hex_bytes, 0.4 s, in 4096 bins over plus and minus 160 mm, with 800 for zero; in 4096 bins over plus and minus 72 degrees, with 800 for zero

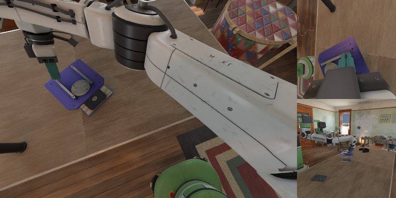R -370 362 244, -21 87 -45, -57 26 78, 6. Base. Head -20 68. Camera 524, 0 93 37, 100 0 0

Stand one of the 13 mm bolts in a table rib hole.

7F181B84A800800800FFF800800800800800
